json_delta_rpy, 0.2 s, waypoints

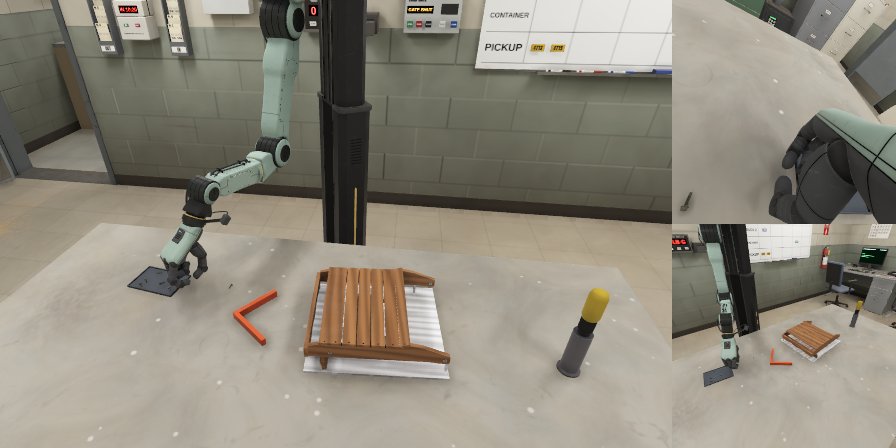R 491 399 21, -9 3 -100, 88 48 -7, 3, tips 22 40 129, 24 73 131, 8 53 90, -14 48 79. Base. Camera 409 1394 768, -28 -80 -53, -94 34 -1

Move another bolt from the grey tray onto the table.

{"arm": {"position": {"x": 17.1, "y": -6.9, "z": 0.9}, "rotation": {"roll": 1.0, "pitch": 0.2, "yaw": 12.0}, "thumb": {"thumb_x": 0.1, "thumb_y": -0.2, "thumb_z": -0.6}, "index": {"index_x": -0.1, "index_y": -0.6, "index_z": 0.2}, "middle": {"middle_x": 0.0, "middle_y": -0.7, "middle_z": -0.3}, "ring": {"ring_x": 0.0, "ring_y": 0.0, "ring_z": 0.1}}}
